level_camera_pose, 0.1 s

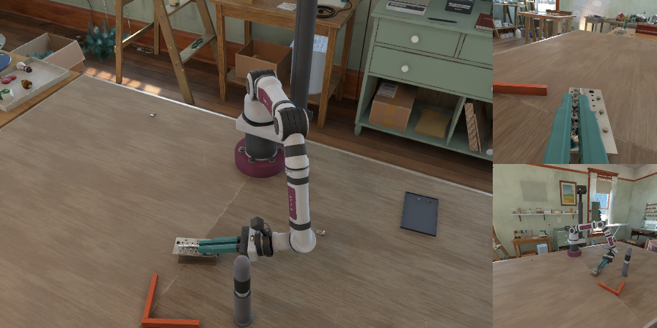R -116 888 684, -98 19 8, 8 1 100, 6. Camera 1718, -1 67 75, 100 1 0
R471722421402519508508501600006

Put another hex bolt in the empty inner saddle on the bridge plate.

R471723421402519508508501600000
